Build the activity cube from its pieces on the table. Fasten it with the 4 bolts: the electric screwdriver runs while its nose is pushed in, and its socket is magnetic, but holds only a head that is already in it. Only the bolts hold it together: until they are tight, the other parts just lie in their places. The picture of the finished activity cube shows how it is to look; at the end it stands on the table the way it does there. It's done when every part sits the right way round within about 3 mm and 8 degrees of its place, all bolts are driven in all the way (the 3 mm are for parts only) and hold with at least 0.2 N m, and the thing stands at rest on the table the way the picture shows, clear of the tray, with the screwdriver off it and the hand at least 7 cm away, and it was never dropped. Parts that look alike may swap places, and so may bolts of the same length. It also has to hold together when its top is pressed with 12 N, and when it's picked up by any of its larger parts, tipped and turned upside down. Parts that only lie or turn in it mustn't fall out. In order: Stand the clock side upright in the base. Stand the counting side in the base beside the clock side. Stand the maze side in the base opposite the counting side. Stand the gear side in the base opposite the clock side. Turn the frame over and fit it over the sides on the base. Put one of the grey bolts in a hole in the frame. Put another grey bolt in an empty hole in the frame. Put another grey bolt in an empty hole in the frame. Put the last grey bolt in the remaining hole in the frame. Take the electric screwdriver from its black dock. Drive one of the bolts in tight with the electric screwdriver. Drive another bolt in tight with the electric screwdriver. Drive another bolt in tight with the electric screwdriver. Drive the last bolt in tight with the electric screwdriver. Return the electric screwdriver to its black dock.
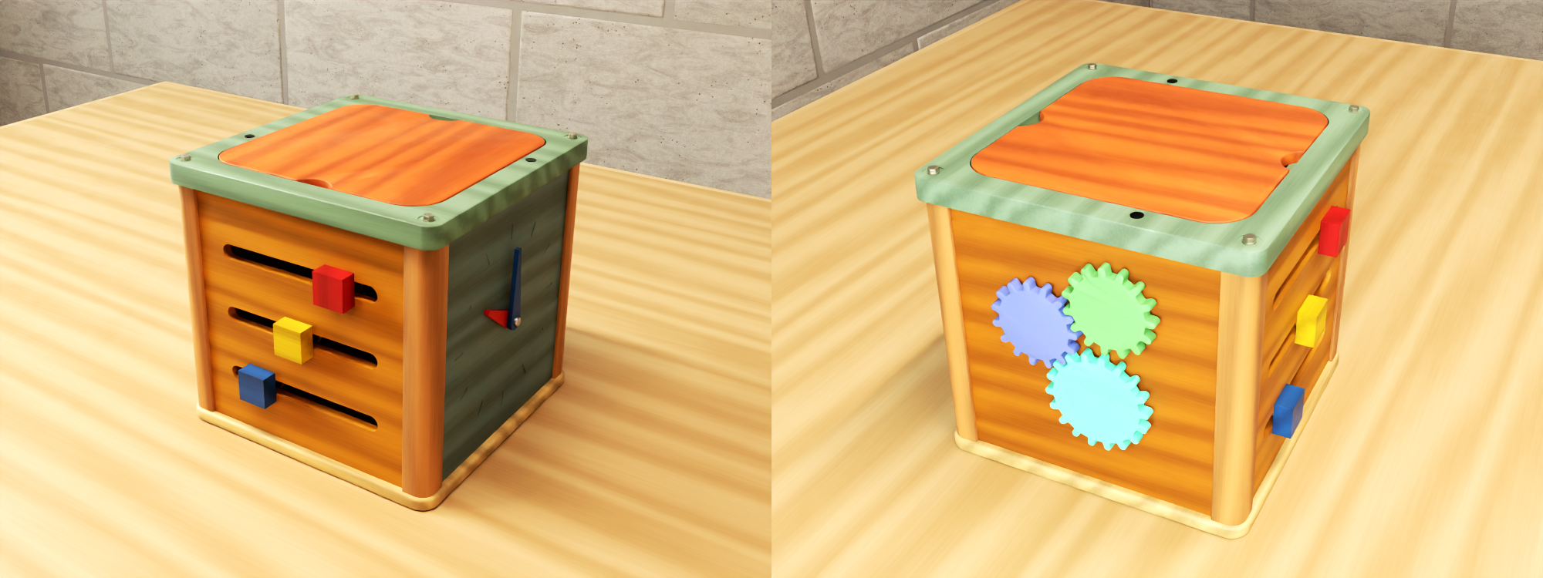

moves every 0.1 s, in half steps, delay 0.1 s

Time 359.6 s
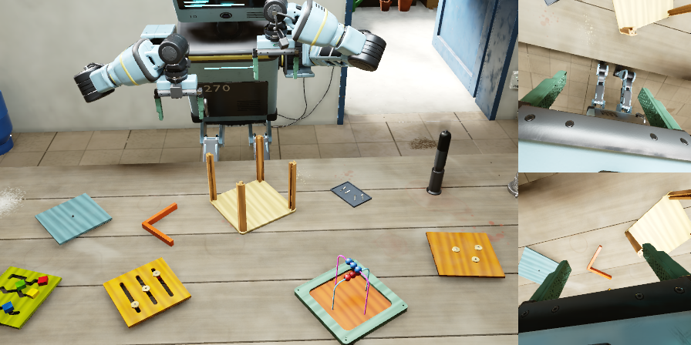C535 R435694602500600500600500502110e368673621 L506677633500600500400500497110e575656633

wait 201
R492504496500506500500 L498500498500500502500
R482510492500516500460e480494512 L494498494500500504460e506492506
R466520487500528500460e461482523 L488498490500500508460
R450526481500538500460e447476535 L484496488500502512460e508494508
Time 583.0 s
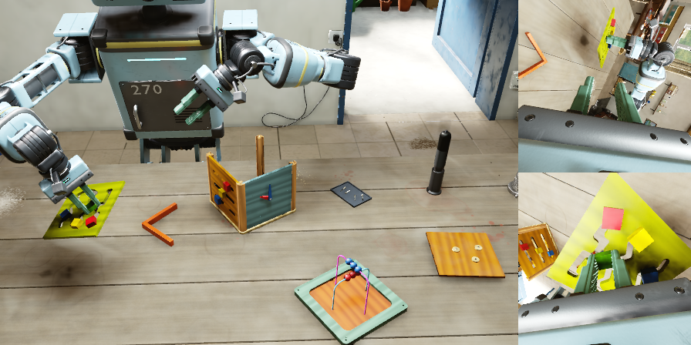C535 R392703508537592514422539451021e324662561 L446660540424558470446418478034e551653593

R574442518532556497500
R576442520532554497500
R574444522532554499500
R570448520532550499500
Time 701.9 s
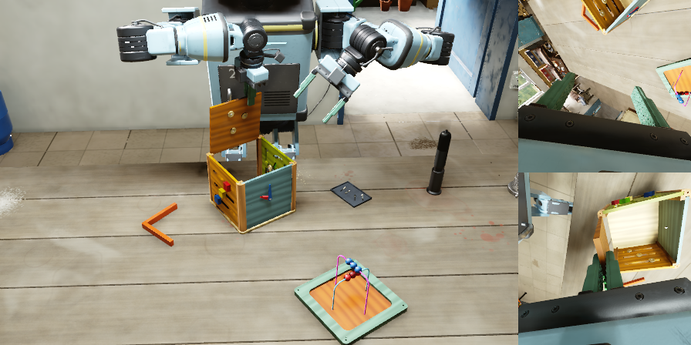C535 R486683604493599510554512416007e414628586 L526662554434571474573552456087e620646614

R496502506494500496500
R496502506494500496500
R496502508494500496500
R494500508494500496500
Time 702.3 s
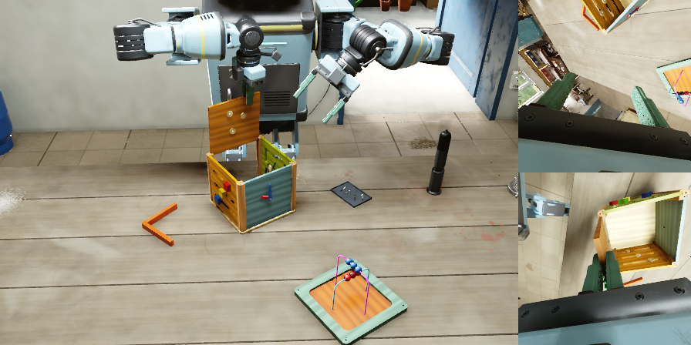C535 R485684605496600505554507416007e412628587 L526662554434571474573552456087e620646614

R494500508494500498500
R496500508494500498500
R496500508494500498500
R496500504496500498500
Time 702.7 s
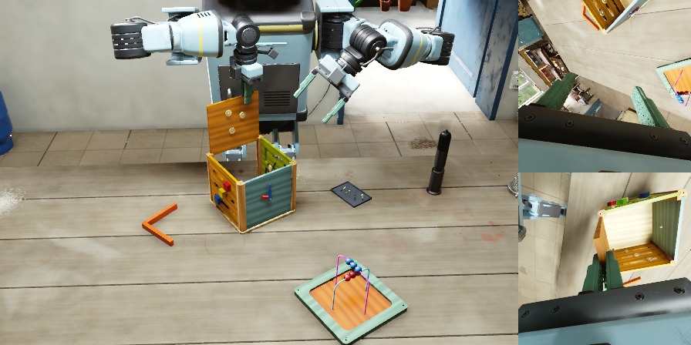C535 R484684607499600501554501416007e410627588 L526662554434571474573552456087e620646614

R498500502
hold
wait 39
R500502500
R500508500
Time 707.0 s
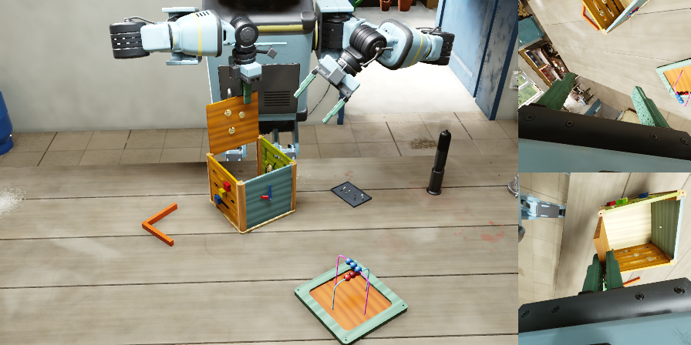C535 R483684608500600500554500416007e409627588 L526662554434571474573552456087e620646614

R500520500
R500530498e504508496
R500538498
R500546498
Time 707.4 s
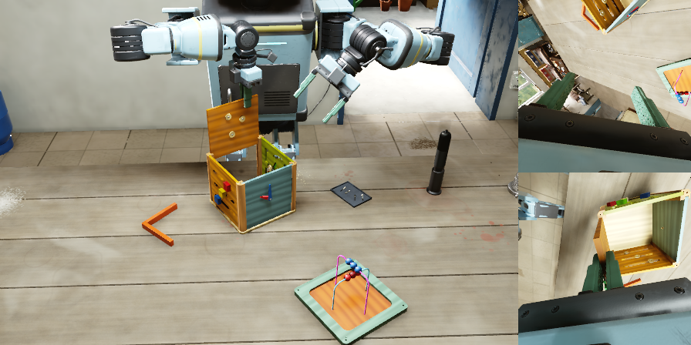C535 R483688607500600500554500416007e409628587 L526662554434571474573552456087e620646614

R502552498
R502558500
R500560500
R500562498
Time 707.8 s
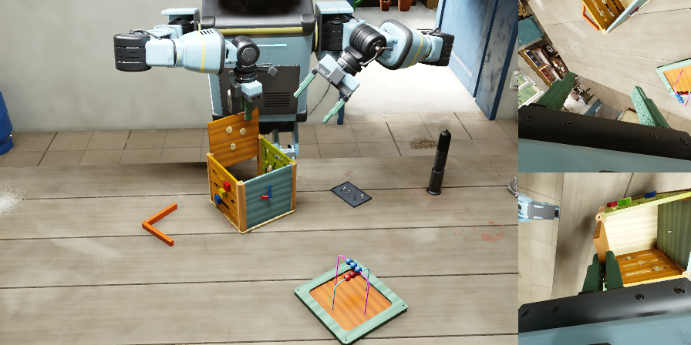C535 R484700607500600500554500416007e411635585 L526662554434571474573552456087e620647614

R500562498
R500562498e506532496
R498556498
R498548498
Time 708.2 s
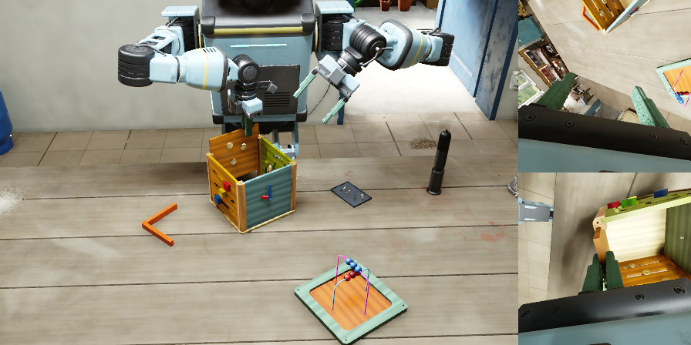C535 R484714607500600500554500416007e412644583 L526662554434571474573552456087e620646614

R500538500
R500522500
R500512500
hold
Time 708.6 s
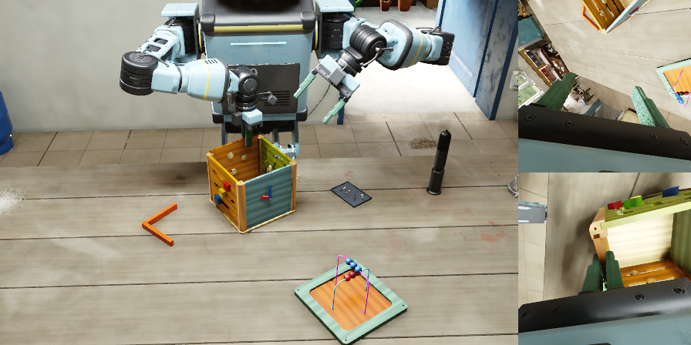C535 R483722607500600500554500416007e413649583 L526663554434571474573552456087e620646614

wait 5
R500500500
R500502500
R500506502
R500508502
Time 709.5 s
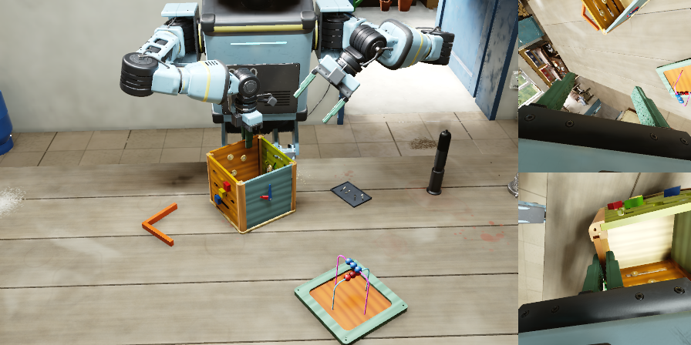C535 R483723607500600500554500416007e413649583 L526662554434571474573552456087e620646614

R500508502
R500508502
R500500500
hold
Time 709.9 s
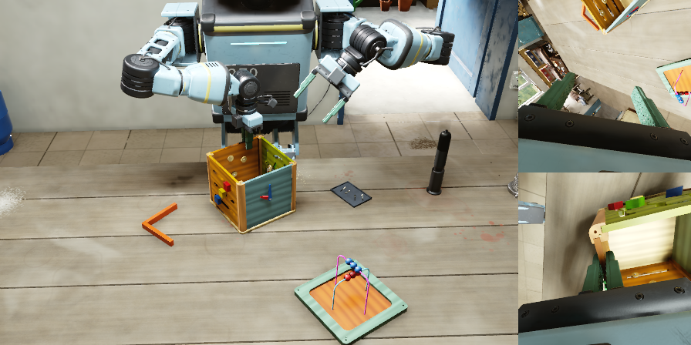C535 R483724607500600500554500416007e413650583 L526662554434571474573552456087e620646614

hold
hold
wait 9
R498500502500500500519
hold
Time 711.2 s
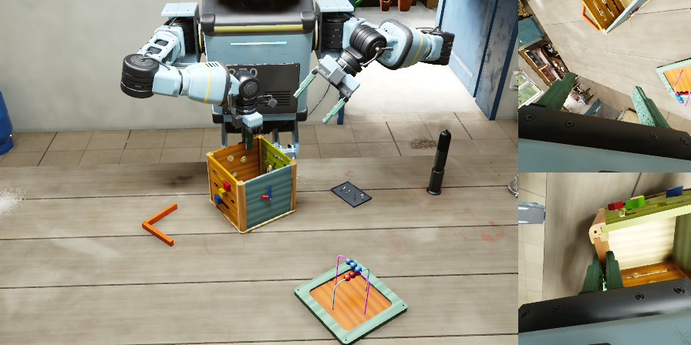C535 R483724607500600500554500416007e413650583 L526662554434571474573552456087e620646614

hold
hold
R502498500
R502494500
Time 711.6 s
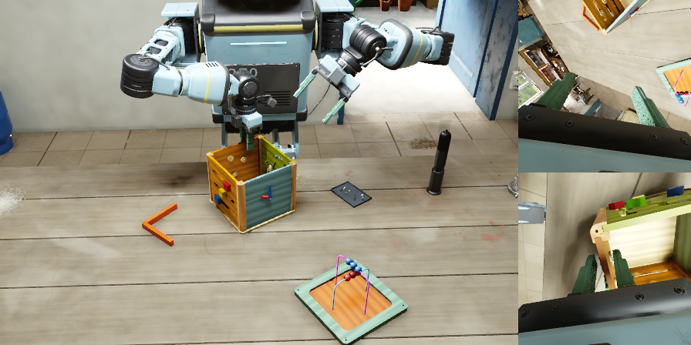C535 R483724608500600500554500416026e413650583 L526662554434571474573552456087e620646614

R500488498
R500474500
R500460500
R500446500
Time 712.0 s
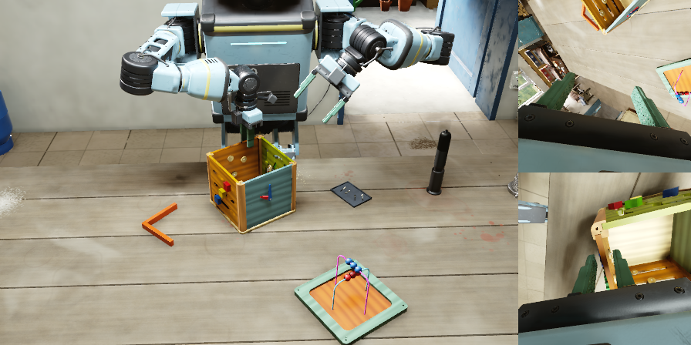C535 R483720608500600500554500416026e413648583 L526662554434571474573552456087e620646614

R500440500
R498444500
R498454500
R500470500
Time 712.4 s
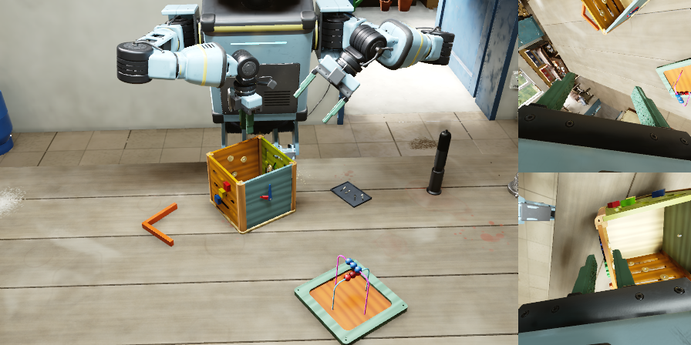C535 R483708608500600499554500416026e411641584 L526662554434571474573552456087e620646614

R500482500
hold
hold
hold
